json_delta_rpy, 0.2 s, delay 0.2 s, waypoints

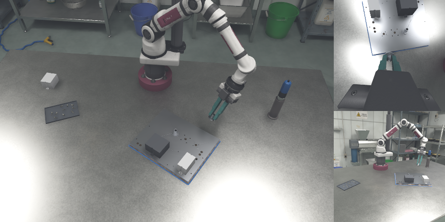R 300 282 112, 21 -36 -91, -71 -70 11, 14. Camera 1034 167 965, -65 -7 -76, -10 99 0

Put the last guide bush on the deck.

{"arm": {"position": {"x": 63.8, "y": -42.5, "z": -29.4}, "rotation": {"roll": 15.9, "pitch": 7.1, "yaw": -21.5}, "grip": 0.01}}
